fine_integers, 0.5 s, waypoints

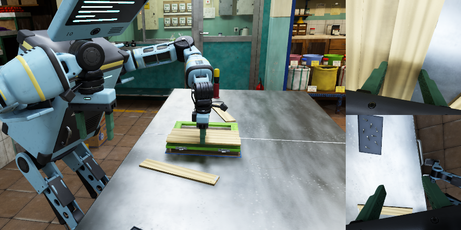R 400 -298 266, 0 0 -100, -96 -27 0, 66. L 522 206 68, -2 8 -100, 27 -96 -9, 56. Base. Camera 885 -832 563, -41 85 -34, 90 43 -3
40012,-29757,26614,-25037,18970,8,6556,52202,20577,6757,-30267,-4181,189,5639,0,0,0

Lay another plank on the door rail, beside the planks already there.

39994,-29740,26660,-25057,18999,-38,6556,52156,20430,6459,-30271,-4149,195,4647,3,-1,-4
